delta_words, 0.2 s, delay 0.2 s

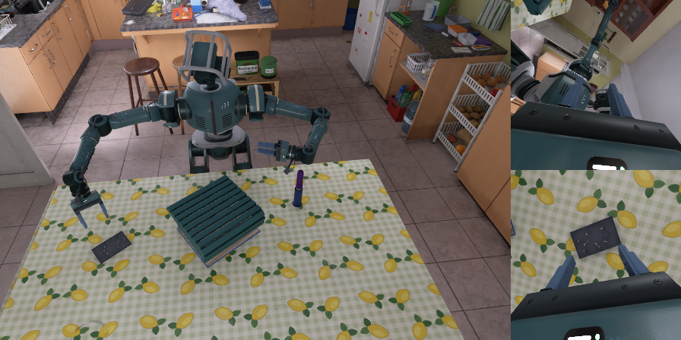R -703 1135 874, 24 91 -35, -82 0 -58, 80. L 6 936 1108, -98 -7 20, -1 -93 -36, 46. Base. Camera 1283, -1 70 72, 100 2 0

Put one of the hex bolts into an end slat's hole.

R right 6 down 66 near 5 tipaway 0 L right 0 B500500500
